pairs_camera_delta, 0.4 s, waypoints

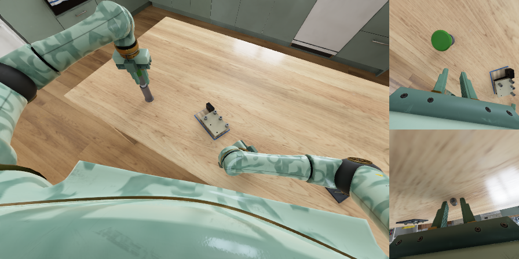R 247 99 603, 61 1 79, -50 -77 39, 29. L -210 -197 563, 0 45 89, 100 0 0, 29. Base. Camera 602, 0 -46 -89

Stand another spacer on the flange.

R: position x=+2 y=-2 z=-1 rotation rx=-3.1 ry=-5.1 rz=+2.6 | L: position x=+0 y=+0 z=+0 | base forward=+0 left=+0 turn_left=+0.0
